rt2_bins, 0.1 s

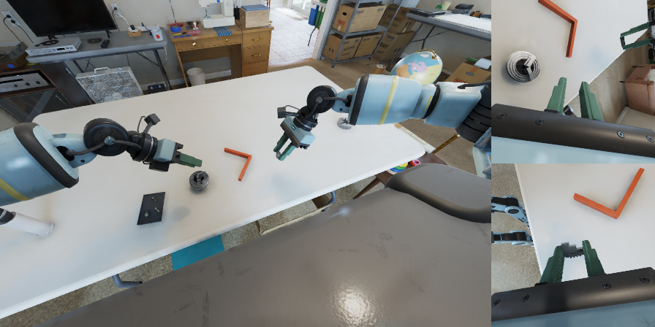R 478 -265 141, -1 46 -89, 100 -3 -3, 30. L 496 17 188, 1 -67 -74, -57 -61 54, 22. Base. Head -20 53. Camera 168 -25 577, 56 -21 -80, -34 -94 0

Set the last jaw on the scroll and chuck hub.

0 130 145 130 134 128 131 255 127 127 132 121 148 146 204 128 128 128 128 128
